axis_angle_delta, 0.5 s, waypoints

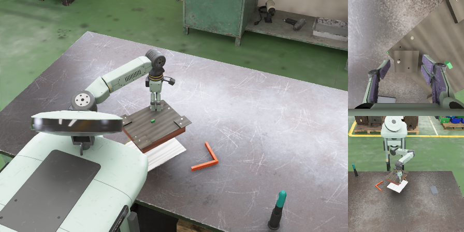R 784 71 210, -1 1 -100, -95 -32 0, 76. Base. Camera -470 -560 1448, 67 29 -69, 39 -92 -1

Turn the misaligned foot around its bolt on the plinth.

position: 0.0 0.0 -0.3; rotation: -0.35 0.81 -0.47 0.6; gripper: 4.5
